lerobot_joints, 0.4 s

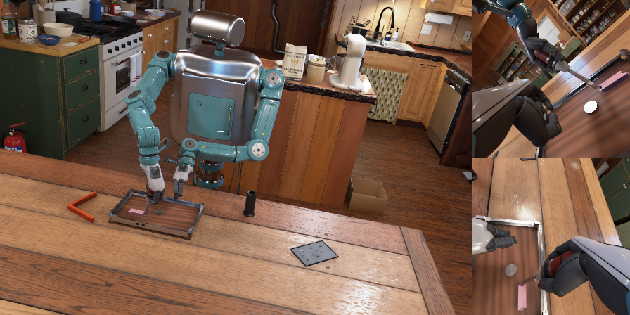R joints 78 3 -63 39 61 -79 -14, 600 -93 134, -30 -31 -90, 64 63 -43, 25, tips 15 25 125, 24 65 125, 7 65 126. L joints 38 2 -71 87 -31 -84 80, 507 -24 73, 42 7 -91, -90 -14 -42, 2, tips 18 -34 106, 18 -60 108, 6 -43 74. Torso joints 317. Base. Camera 1770 306 911, -89 -9 -44, -16 98 12
{"right_j1.pos": 77.5, "right_j2.pos": 3.5, "right_j3.pos": -63.1, "right_j4.pos": 39.2, "right_j5.pos": 61.2, "right_j6.pos": -79.1, "right_j7.pos": -13.8, "right_grip.pos": 26, "right_thumb_x.pos": 15.3, "right_thumb_y.pos": 24.6, "right_thumb_z.pos": 124.5, "right_index_x.pos": 23.9, "right_index_y.pos": 65.1, "right_index_z.pos": 125.1, "right_middle_x.pos": 7.0, "right_middle_y.pos": 64.7, "right_middle_z.pos": 125.7, "left_j1.pos": 37.7, "left_j2.pos": 1.7, "left_j3.pos": -70.7, "left_j4.pos": 87.0, "left_j5.pos": -31.0, "left_j6.pos": -84.1, "left_j7.pos": 80.3, "left_grip.pos": 2, "left_thumb_x.pos": 18.0, "left_thumb_y.pos": -34.4, "left_thumb_z.pos": 106.3, "left_index_x.pos": 18.5, "left_index_y.pos": -59.5, "left_index_z.pos": 107.7, "left_middle_x.pos": 6.0, "left_middle_y.pos": -43.4, "left_middle_z.pos": 74.0, "t1.pos": 317.5, "forward.pos": 0.0, "left.pos": 0.0, "turn_left.pos": 0.0}

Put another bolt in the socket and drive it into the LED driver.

{"right_j1.pos": 77.6, "right_j2.pos": 3.5, "right_j3.pos": -63.0, "right_j4.pos": 39.4, "right_j5.pos": 61.2, "right_j6.pos": -79.2, "right_j7.pos": -13.7, "right_grip.pos": 11, "right_thumb_x.pos": 18.4, "right_thumb_y.pos": 59.4, "right_thumb_z.pos": 110.8, "right_index_x.pos": 21.0, "right_index_y.pos": 49.0, "right_index_z.pos": 119.1, "right_middle_x.pos": 6.2, "right_middle_y.pos": 49.7, "right_middle_z.pos": 118.6, "left_j1.pos": 37.7, "left_j2.pos": 1.7, "left_j3.pos": -70.7, "left_j4.pos": 87.1, "left_j5.pos": -31.0, "left_j6.pos": -84.1, "left_j7.pos": 80.3, "left_grip.pos": 2, "left_thumb_x.pos": 18.1, "left_thumb_y.pos": -34.2, "left_thumb_z.pos": 106.5, "left_index_x.pos": 18.4, "left_index_y.pos": -59.5, "left_index_z.pos": 107.7, "left_middle_x.pos": 5.8, "left_middle_y.pos": -43.5, "left_middle_z.pos": 73.4, "t1.pos": 317.6, "forward.pos": 0.0, "left.pos": 0.1, "turn_left.pos": 0.0}
